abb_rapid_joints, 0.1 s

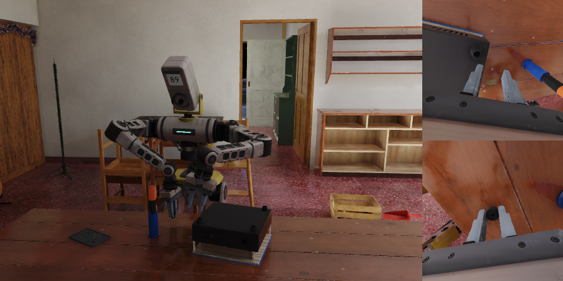R joints 99 5 -125 108 -92 52 16, 322 15 41, 0 5 -100, 100 -8 0, 22. L joints 87 42 -86 81 -82 83 35, 521 190 171, 0 -23 -97, -7 -97 23, 36. Torso joints 386. Base. Camera 1738 593 702, -94 -26 -21, -27 96 -1
T_ROB_R: MoveAbsJ [99.0,4.8,-124.7,107.9,-92.3,52.3,15.8], vmax, fine, tool0;
T_ROB_R: g_MoveTo 22.4;
T_ROB_L: MoveAbsJ [87.1,41.7,-86.4,81.1,-81.9,82.8,34.7], vmax, fine, tool0;
T_ROB_L: g_MoveTo 35.5;
Set_torso [385.9];
Set_base [0.0,0.0,0.0];

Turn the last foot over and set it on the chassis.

T_ROB_R: MoveAbsJ [101.8,17.0,-123.7,115.3,-94.2,42.7,10.9], vmax, fine, tool0;
T_ROB_R: g_MoveTo 16.5;
T_ROB_L: MoveAbsJ [81.1,49.5,-80.1,89.8,-70.9,73.6,33.5], vmax, fine, tool0;
Set_base [0.0,-0.1,0.0];
